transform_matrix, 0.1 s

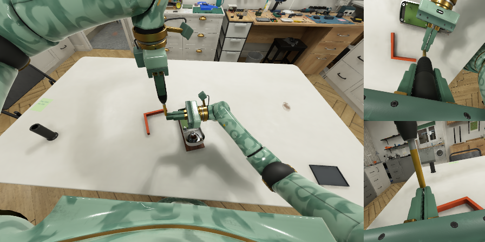R 451 78 913, -18 98 -2, 98 18 0, 3. L 449 91 1064, 0 -1 -100, -96 -29 0, 30. Base. Camera 159 5 1309, 57 4 -82, 7 -100 0
right matrix: -0.004 0.984 -0.176 0.451 0.015 0.176 0.984 0.078 1.000 0.001 -0.016 0.913; gripper: 0.003
left matrix: 0.294 -0.956 -0.002 0.449 -0.956 -0.294 -0.005 0.091 0.004 0.004 -1.000 1.064; gripper: 0.030
base: 0.000 0.000 0.000

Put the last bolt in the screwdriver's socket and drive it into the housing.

right matrix: -0.004 0.984 -0.176 0.450 0.016 0.176 0.984 0.078 1.000 0.001 -0.017 0.912; gripper: 0.022
left matrix: 0.294 -0.956 -0.003 0.449 -0.956 -0.294 -0.007 0.090 0.006 0.005 -1.000 1.066; gripper: 0.015
